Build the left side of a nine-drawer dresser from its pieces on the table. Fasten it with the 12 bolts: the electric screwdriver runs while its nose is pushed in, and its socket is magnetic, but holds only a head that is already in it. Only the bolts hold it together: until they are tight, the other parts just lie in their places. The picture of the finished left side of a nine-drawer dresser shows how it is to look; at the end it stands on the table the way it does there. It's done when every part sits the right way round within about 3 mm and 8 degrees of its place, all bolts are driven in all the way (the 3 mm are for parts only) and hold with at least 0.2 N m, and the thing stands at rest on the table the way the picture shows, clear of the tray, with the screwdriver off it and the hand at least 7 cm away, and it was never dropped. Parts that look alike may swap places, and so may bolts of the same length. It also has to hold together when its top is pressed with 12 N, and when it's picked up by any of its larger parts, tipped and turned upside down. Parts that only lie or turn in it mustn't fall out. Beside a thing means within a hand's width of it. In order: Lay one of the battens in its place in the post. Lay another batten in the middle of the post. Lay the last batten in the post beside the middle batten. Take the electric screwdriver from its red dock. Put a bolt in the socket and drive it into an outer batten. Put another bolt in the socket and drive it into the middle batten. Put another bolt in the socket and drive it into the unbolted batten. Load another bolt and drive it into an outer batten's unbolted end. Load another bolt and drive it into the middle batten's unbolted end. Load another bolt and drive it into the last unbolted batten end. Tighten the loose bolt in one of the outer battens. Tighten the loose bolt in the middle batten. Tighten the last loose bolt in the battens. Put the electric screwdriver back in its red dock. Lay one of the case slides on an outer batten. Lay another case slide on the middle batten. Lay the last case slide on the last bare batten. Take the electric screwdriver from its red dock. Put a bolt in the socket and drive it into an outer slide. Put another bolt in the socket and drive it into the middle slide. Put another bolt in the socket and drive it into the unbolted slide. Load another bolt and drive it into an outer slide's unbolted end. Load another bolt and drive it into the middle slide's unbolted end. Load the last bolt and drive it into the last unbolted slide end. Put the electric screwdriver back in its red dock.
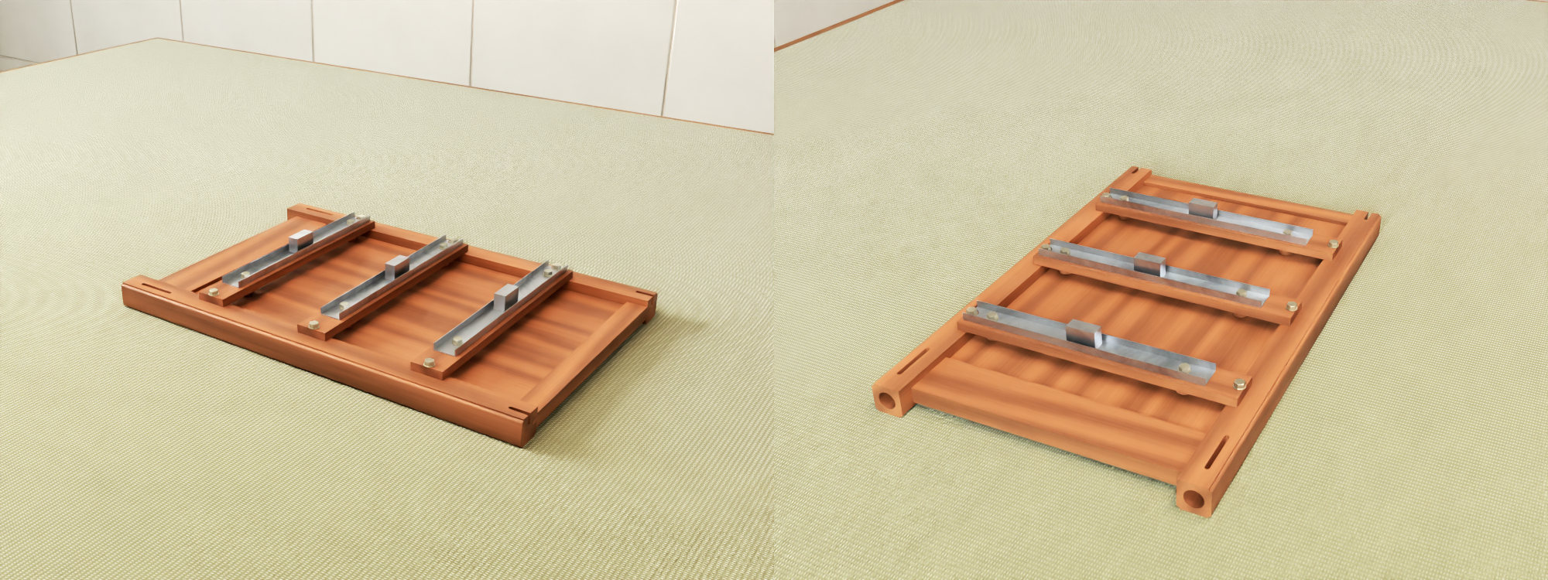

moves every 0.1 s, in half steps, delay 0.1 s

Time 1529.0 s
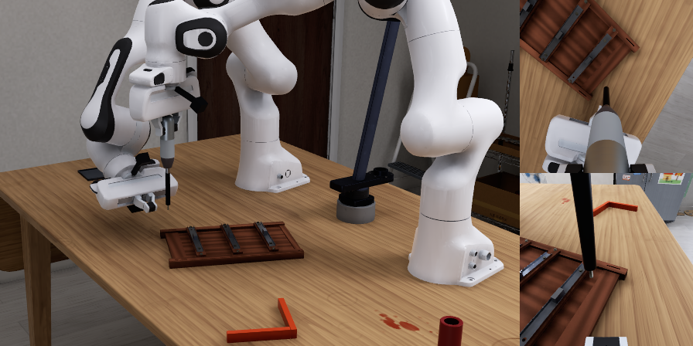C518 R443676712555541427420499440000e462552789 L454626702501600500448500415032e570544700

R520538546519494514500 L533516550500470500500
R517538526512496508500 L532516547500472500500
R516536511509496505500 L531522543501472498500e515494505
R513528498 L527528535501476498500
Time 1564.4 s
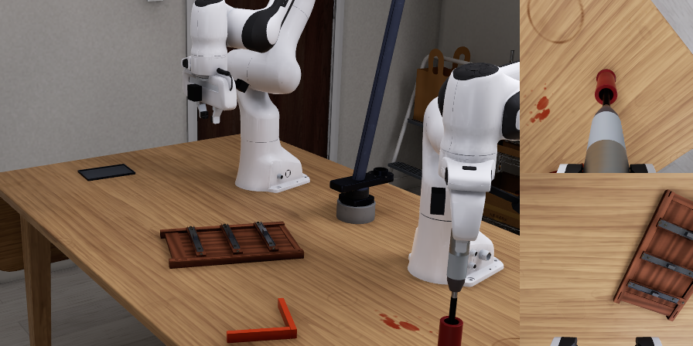C518 R474629746500600500556500417040e534538841 L587638565501600500481500402032e673573647

L501552502
L502540501
L500528500
L500516500
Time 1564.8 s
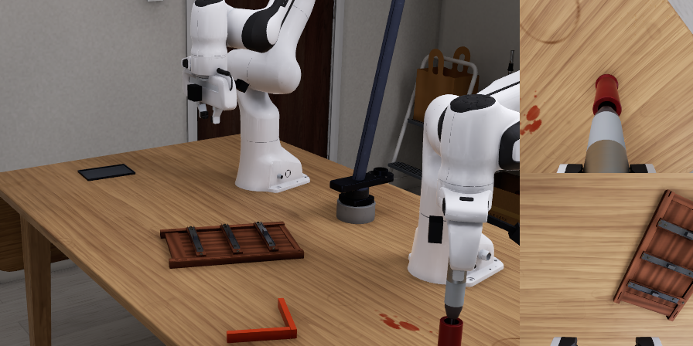C518 R474629746500600500556500417040e534538841 L587648565501600500481500402032e673574645

L500508500
L500504500
L500502500
hold
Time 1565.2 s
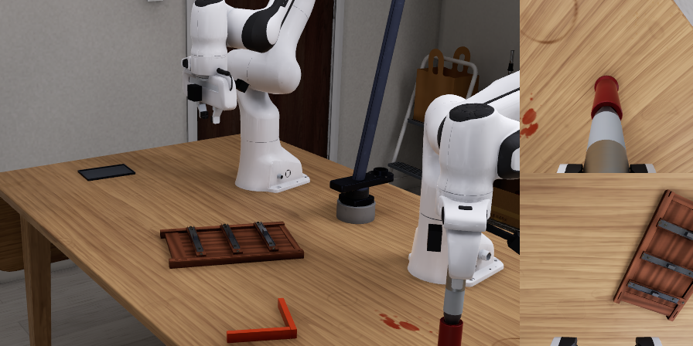C518 R474629746500600500556500417040e534538841 L587651565501600500481500402032e673575645

L500500500
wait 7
L500500500500500500520
hold
L500500500
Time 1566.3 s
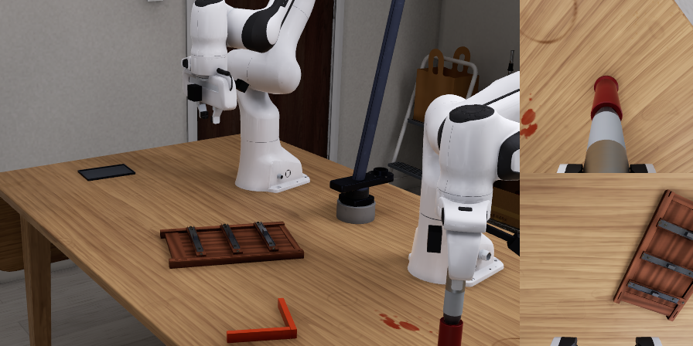C518 R474629746500600500556500417040e534538841 L587651565500600499481499402032e673575645

hold
hold
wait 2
L500498500
L500494500
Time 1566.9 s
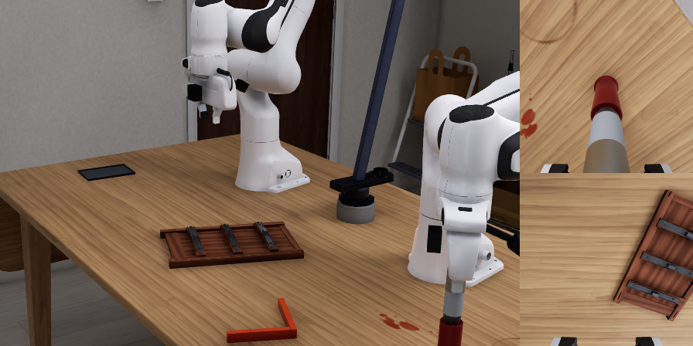C518 R474629746500600500556500417040e534538841 L587651565500600499481500402052e673575645

L499480498
L499466498
L498450499
L498440501
